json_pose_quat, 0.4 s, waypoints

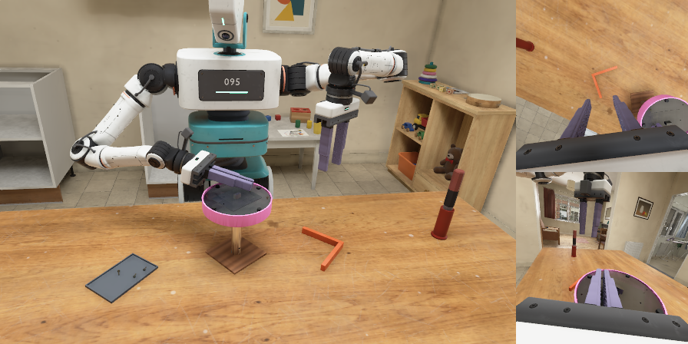R 423 15 205, 42 89 -18, 91 -42 2, 6. L 440 230 268, 0 0 -100, 59 -81 0, 52. Base. Camera 1258 -123 655, -88 17 -44, 17 98 4
{"right": {"position": [0.423, 0.015, 0.205], "rotation": [0.339, -0.644, -0.417, -0.544], "gripper": 0.006}, "left": {"position": [0.440, 0.230, 0.268], "rotation": [0.000, 0.951, 0.309, 0.000], "gripper": 0.052}, "base": [0.000, 0.000, 0.000]}

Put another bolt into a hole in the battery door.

{"right": {"position": [0.423, 0.015, 0.201], "gripper": 0.000}}
